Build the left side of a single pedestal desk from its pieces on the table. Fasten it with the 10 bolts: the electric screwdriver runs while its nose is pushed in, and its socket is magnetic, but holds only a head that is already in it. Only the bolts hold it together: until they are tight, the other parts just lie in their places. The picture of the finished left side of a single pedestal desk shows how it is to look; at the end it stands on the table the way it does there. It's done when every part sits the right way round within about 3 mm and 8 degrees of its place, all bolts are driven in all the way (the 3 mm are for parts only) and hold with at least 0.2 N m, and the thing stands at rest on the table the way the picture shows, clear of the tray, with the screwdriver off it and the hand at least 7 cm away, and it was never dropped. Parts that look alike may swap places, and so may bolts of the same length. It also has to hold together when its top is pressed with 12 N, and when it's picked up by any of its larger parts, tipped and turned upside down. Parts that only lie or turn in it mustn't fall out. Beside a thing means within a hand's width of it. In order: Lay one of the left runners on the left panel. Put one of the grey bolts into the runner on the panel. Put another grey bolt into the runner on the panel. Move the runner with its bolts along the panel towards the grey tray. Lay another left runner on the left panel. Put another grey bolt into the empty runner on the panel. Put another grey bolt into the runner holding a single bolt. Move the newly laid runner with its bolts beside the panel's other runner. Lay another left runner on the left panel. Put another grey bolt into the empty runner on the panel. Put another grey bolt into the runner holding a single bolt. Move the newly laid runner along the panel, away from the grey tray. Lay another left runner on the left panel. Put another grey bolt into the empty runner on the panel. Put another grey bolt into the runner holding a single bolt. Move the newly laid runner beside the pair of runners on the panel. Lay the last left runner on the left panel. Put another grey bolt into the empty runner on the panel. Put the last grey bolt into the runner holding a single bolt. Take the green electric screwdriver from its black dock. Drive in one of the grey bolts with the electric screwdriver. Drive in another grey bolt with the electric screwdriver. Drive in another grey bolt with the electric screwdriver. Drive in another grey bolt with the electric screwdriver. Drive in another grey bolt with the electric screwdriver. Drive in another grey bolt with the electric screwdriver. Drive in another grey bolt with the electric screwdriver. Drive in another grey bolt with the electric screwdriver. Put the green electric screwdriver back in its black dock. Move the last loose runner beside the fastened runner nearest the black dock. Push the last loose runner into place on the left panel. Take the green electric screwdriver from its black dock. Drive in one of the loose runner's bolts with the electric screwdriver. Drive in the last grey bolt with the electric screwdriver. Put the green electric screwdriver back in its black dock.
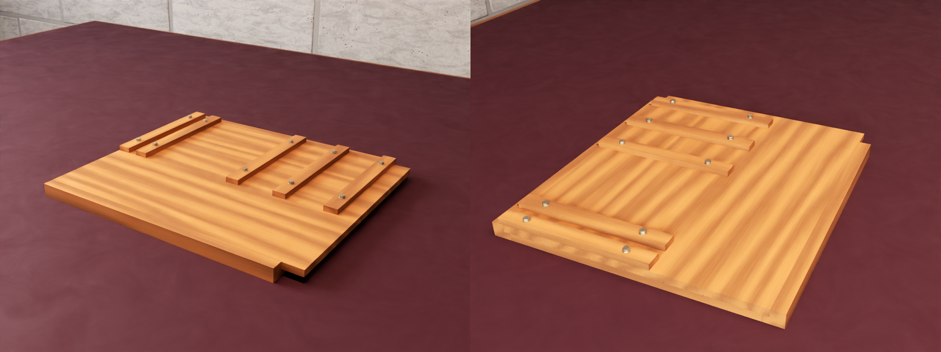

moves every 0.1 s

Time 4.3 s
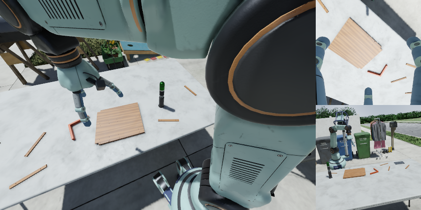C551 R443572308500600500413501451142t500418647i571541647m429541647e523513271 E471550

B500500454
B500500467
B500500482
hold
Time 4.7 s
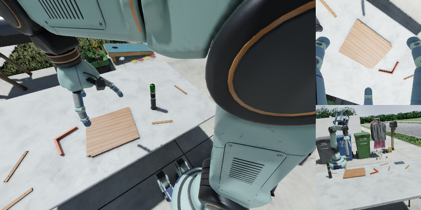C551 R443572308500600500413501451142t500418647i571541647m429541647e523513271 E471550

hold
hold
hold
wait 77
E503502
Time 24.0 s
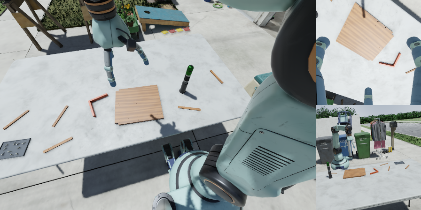C562 R466568322501600500403501476142t500418647i571541647m429541647e535509264 E486562

hold
hold
hold
hold
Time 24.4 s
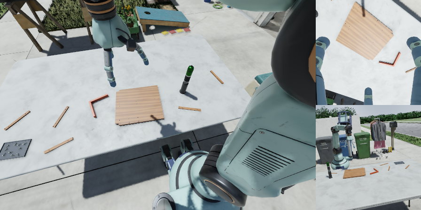C562 R466568322501600501403501476142t500418647i571541647m429541647e533509266 E486562

hold
hold
hold
hold
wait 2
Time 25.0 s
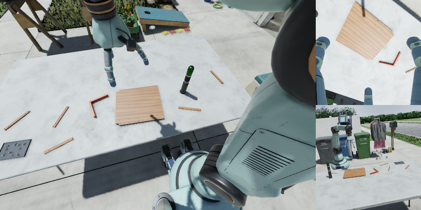C562 R466568322501600500403501476142t500418647i571541647m429541647e533509266 E486562

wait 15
R503500502
R509500504500501500500t500501500i499500500m501500500
R518499508500502500500t500503501i496498502m504498502
R527499512500503500500t500510503i487493504m513493504
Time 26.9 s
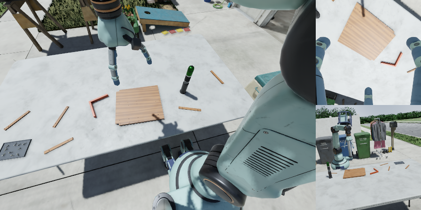C562 R470568324501600500403501477142t500419647i570540647m430540647e535508265 E486562

R535499516500503500500t500518505i476486506m524486506
R541499520500504500500t500529504i462478503m538478503
R546499522500505499500t500522501i471483500m529483500
R547498522500505499500t500521498i473484495m527484495
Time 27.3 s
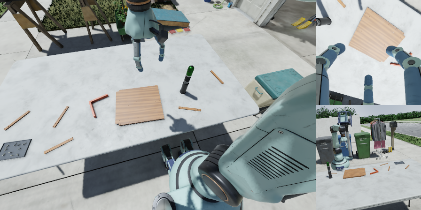C562 R488567332500600500401500483073t500448652i535520652m465520652e540507262 E486562

R547498521501504499500t500510496i488493493m512493493
R546498522501504499500t500480496i528516496m472516496
R546498522500505499500t500476497i535520499m465520499
R547499522500505499500t500485498i523513499m477513499
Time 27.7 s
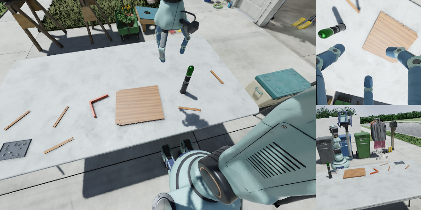C562 R509566342500600500401500490096t500439648i546527649m454527649e542506261 E486562

R549499522501505499500i509505498m491505498
R549499523501505499500t500503500
R547500523500504499500t500503499i499500499m501500499
R547503523500504499500t500505500i500500499m500500499
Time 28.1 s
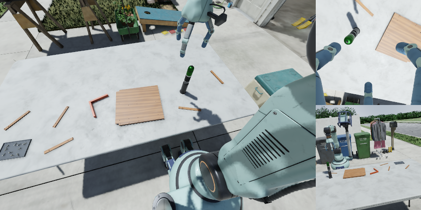C562 R530566352500600500400500497108t500438647i554531647m446531647e543507265 E486562

R544509521500505499500t500504500i496498500m504498500
R541516520501505499500t500504500i495497500m505497500
R539523519501505499500t500512500i484491500m516491500
R536530517500505499500t500524498i470483496m530483496
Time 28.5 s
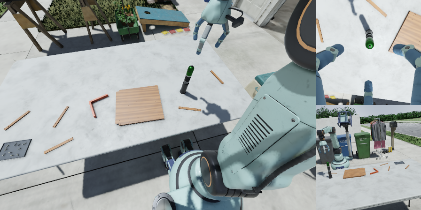C562 R549572360500600500400500505092t500445647i547527647m453527647e545510273 E486562

R534533517500504499500t500524496i471483494m529483494
R535534517500504499500t500524494i473484490m527484490
R536534517501505499500t500488502i516509503m484509503
R535535517501505499500t500483503i520512504m480512504
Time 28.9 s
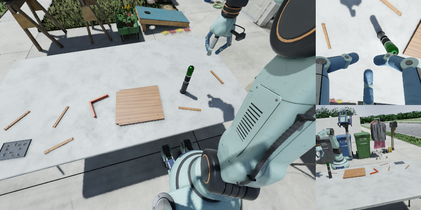C562 R565587367500600499401500511035t500469644i520511641m480511641e549514283 E486562

R534535516500505499500t500493497i514508499m486508499
R535535516500505500500t500499500i505503500m495503500
R535534516501504500500t500501499i501501500m499501500
R534534516501504499500t500499500i501500500m499500500
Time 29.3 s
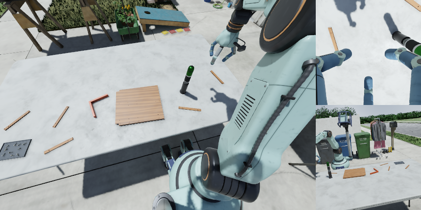C562 R580603374500600499402500518068t500458645i536521644m464521644e556521294 E486562

R534534516501505499500t500503500i497498499m503498499
R535535517501505499500t500509499i489494497m511494497
R536534517500505499500t500516496i481489493m519489493
R536535516500505500500t500523491i473484487m527484487
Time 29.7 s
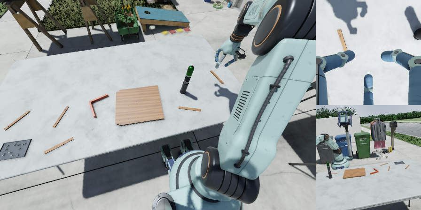C562 R596618382501600499403501525046t500467643i526515641m474515641e565531304 E486562

R535535516501504500500t500516493i482489490m518489490
R535534515501504499500t500488502i507504496m493504496
R531531514501504499500t500487500i516509500m484509500
R528527513501504500500t500492495
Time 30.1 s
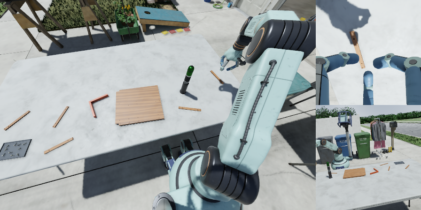C562 R611633388500600499405501532034t500470640i519511633m481511633e574545313 E486562

R521521511501503500500t500500493
R514514507500502499500
R507507503
hold
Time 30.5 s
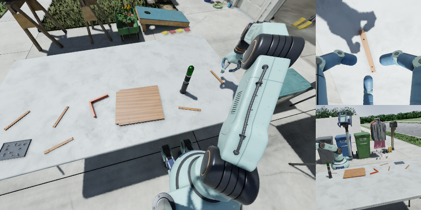C562 R618640391501600499406501535044t500470633i526515633m474515633e579554317 E486562

R500500501501500500500
hold
hold
hold
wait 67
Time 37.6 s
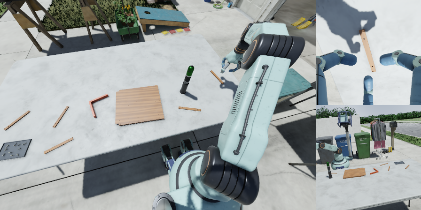C562 R618640392501600500406501535044t500470633i526515633m474515633e579554317 E486562

R501504498500504500500
R503509495500509500500i497499500m503499500
R505516491500517500500t500503500
R507522488500525500500i496498500m504498500
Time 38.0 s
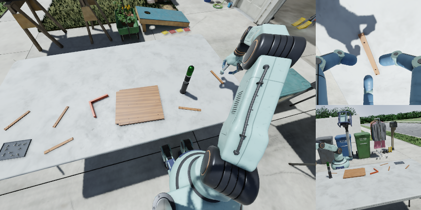C562 R619644389501600500412501548041t500470633i524514633m476514633e580554317 E486562

R509528485500531500500i499499499m501499499
R509530484500534500500t500505498i495497497m505497497
R508529485500531500500t500509496i489494494m511494494
R507524488500524500500t500513493i483491489m517491489
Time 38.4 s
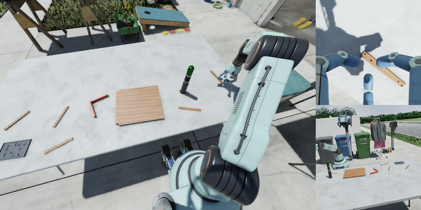C562 R622656383500600500444501583028t500477631i518511630m482511630e582555316 E486562

R505520491500517500500t500512494i485491490m515491490
R503515495500508500500t500496504i507504506m493504506
R501510499500503500500
R500506500
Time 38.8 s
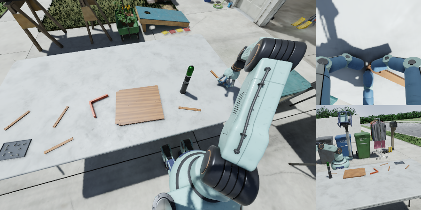C562 R624663380500600499459501591020t500480631i515509630m485509630e584557317 E486562

hold
R500502500m495503503
hold
Rm494503504
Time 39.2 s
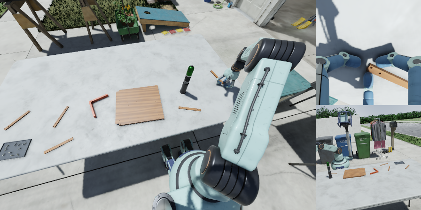C562 R624664380500600500459500591027t500477633i520511633m483510630e584557317 E486562

Rm494504505
Rm494504505
Rm495504504
Rm500501500
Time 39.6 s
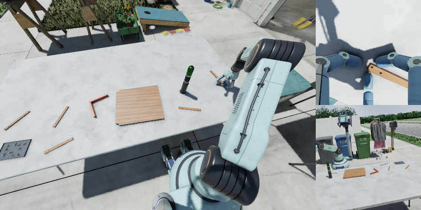C562 R624664380500600500459500591031t500477633i520511633m479512633e584557317 E486562

hold
Rm501500500
Rt500505500i496498500m505497500
Rm505497499
R500501500t500504500i496497500m505497499
Rt500503500i496497500m505497499
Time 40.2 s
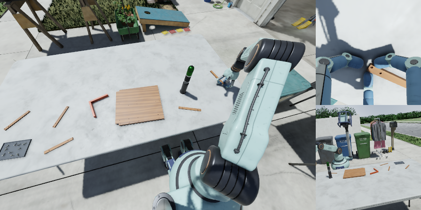C562 R624664380500600499459501591021t500482633i516510633m483510633e584558317 E486562

R500501500t500503500
Rt500500499i498499499m502499499
Rt500501499i497498498m503499498
Rt500500499m503499498
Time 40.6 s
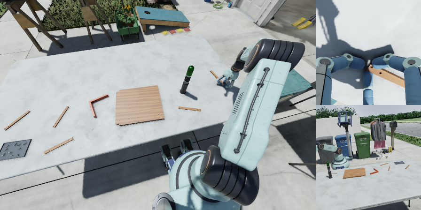C562 R624664380500600500459501591016t500484632i514508632m485508632e584558317 E486562

Rt500502499i496498498m504498498
hold
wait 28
R500499500
R500494500
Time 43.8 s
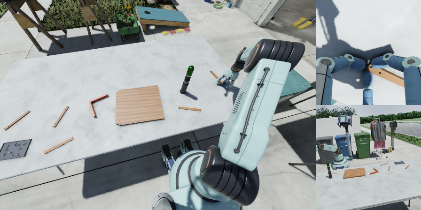C562 R624664380500600499459501591015t500485631i514507632m485507632e584558317 E486562

R500486500
R500477500
R500469500
R500465500
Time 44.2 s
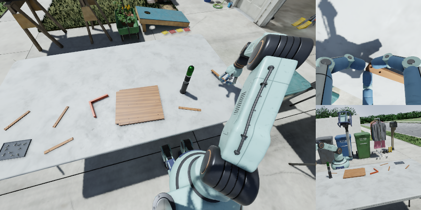C562 R624655380500600500459500591015t500486631i514506632m485507632e583553315 E486562

R500463500
R500463500
R499463501
R499466502501504500500
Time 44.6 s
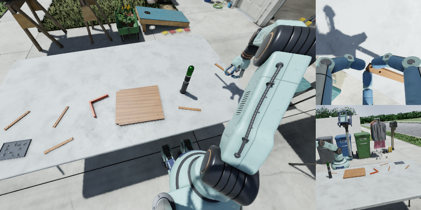C562 R624638380500600500459500591015t500486631i514506632m485507632e581546311 E486562

R500470503503509501500
R499476506506518502500
R498483510509525503500
R497486511510528505500
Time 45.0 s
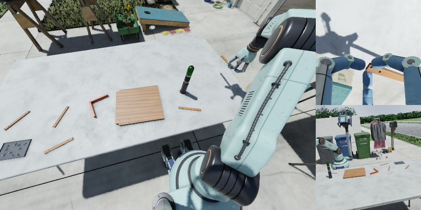C562 R623627384499600509483491598015t500486631i514506632m485507632e579540308 E486562

R497487511510530506500
R498487512510529507500
R498487512509529508500
R498486511509529510500
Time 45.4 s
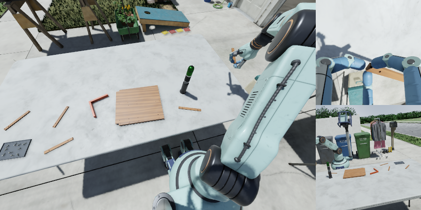C562 R622622389497597524529478593015t500486631i514506632m485507632e578536304 E486562

R497487511510529511500
R497488511510528512500
R497487511509527513500
R498487511508526514500
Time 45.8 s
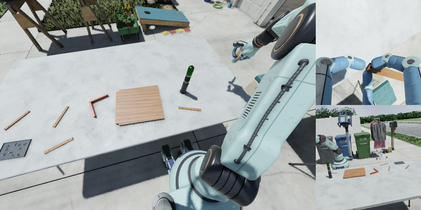C562 R621616394494592540570475567015t500486631i514506632m485507632e577533301 E486562

R498487511509526515500
R497487511509526516500
R497487512508525517500
R497488512508525518500
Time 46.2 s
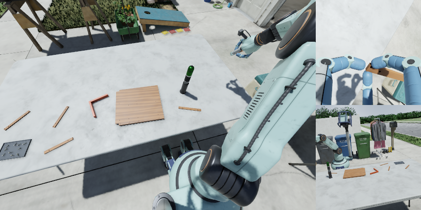C562 R619610400491584554594489532015t500486631i514506632m485507632e576530299 E486562

R497488512508524519500
R498487511508523520500
R498488511508522521500
R497488512508521522500
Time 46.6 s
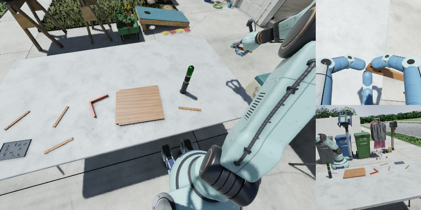C562 R618604406490574567598517496015t500486631i514506632m485506632e576529298 E486562

R497488512507521523500
R497487511507520524500
R497488511507518524500
R497488511507518525500
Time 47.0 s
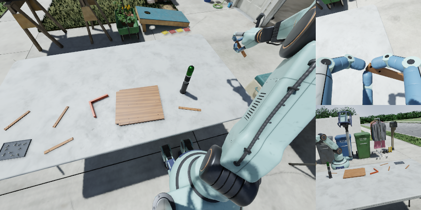C562 R617598411487562578580552471015t500486631i514506632m485506632e576529298 E486562

R497488511507517525500
R497488512507515526500
R497488512507515527500
R498488512507514527500
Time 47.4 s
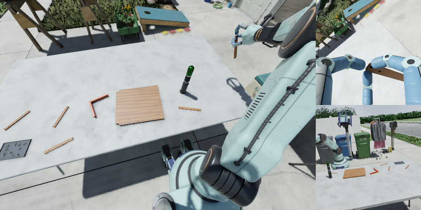C562 R615593416486548587544581462015t500486631i514506632m485506632e576529298 E486562

R497488512506512527500
R498491510505509523500
R499493507504506516500
R499496503503503508500
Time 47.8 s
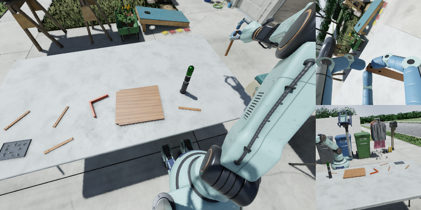C562 R615588421485537592508593464015t500486631i514506632m485506632e576531299 E486562

R499499500501501503500
R500500500
hold
hold
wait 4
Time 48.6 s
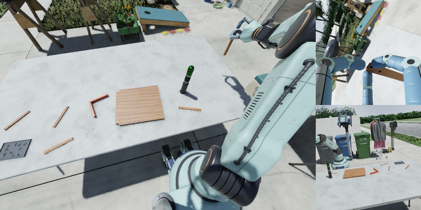C562 R614588421485535592505594465015t500486631i514506632m485506632e576531299 E486562

B500502500
B500505500
B500508500
B500510500
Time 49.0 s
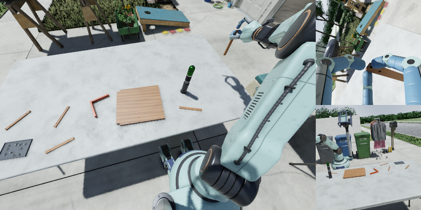C562 R614588421485535592505594465015t500486631i514506632m485506632e576531299 E486562

B500512500
B500514500
B500516500
B500518500
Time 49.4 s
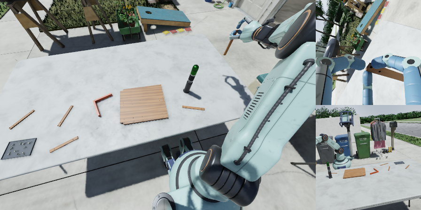C562 R614588421485535592505594465015t500486631i514506632m485506632e576531299 E486562

B500521500
B500523500
B500524500
B501526500
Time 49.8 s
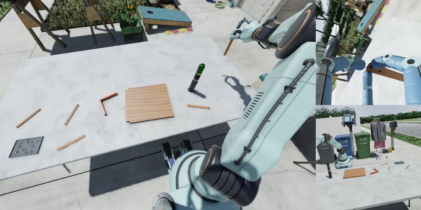C562 R614588421485535592506594465015t500486631i514506632m485506632e577531299 E486562

B501528500
B500529500
B500531501
R500499499 B500532501
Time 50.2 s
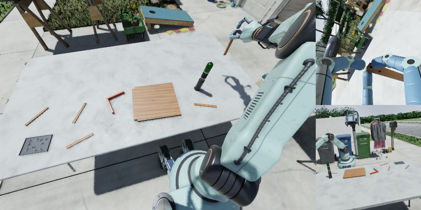C562 R614588421485535592505594465015t500486631i514506632m485506632e576531300 E486562

B500534500
B500535500
B501536500
B501536500
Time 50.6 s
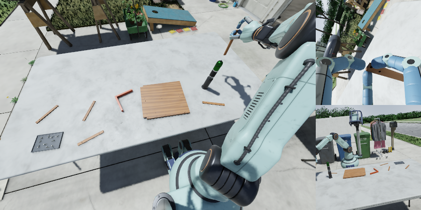C562 R614588421485535592505594465015t500486631i514506632m485506632e576531300 E486562

B500538500
B500538500
B500539500
B500540500
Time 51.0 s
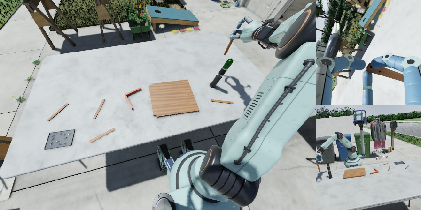C562 R614588421485535592505594465015t500486631i514506632m485506632e576531299 E486562

B500539500
B501539500
B501540500
B500540500
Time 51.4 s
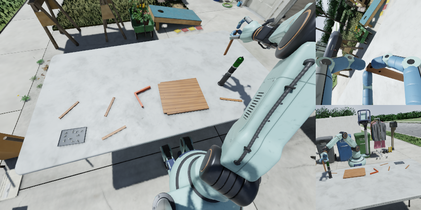C562 R614588421485535592505594465015t500486631i514506632m485506632e576531299 E486562

B500540501
B500539501
B500538500
B501537500
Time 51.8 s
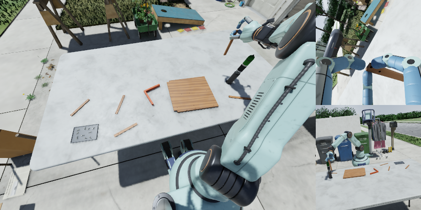C562 R614588421485535592505594465015t500486631i514506632m485506632e576531299 E486562

B501537500
B500536500
B500535500
B500534500
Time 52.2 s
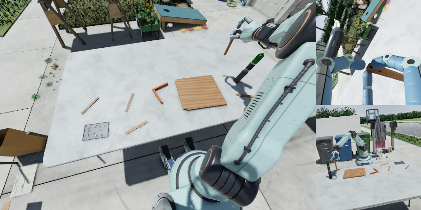C562 R614588421485535592505594465015t500486631i514506632m485506632e576531299 E486562

B500532500
B500531500
B501529500
B501528500
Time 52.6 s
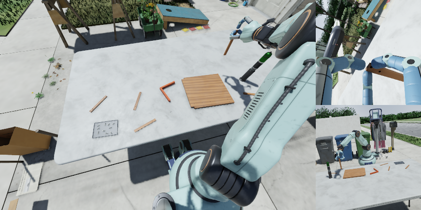C562 R614588421485535592505594465015t500486631i514506632m485506632e576531300 E486562

B500526500
B500524500
B500522500
B500520500
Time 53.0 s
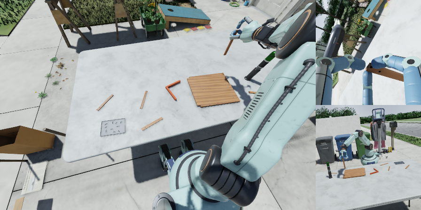C562 R614588421485535592506594465015t500486631i514506632m485506632e576531300 E486562

B500518500
B500517501
B500514501
B500512500
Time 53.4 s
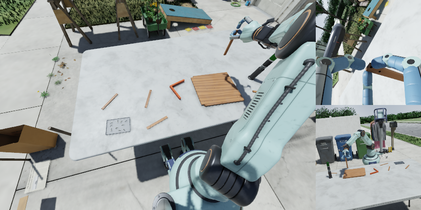C562 R615588421485535592506594465015t500486631i514506632m485506632e577531300 E486562

B500510499
B500507500
B500505500
hold
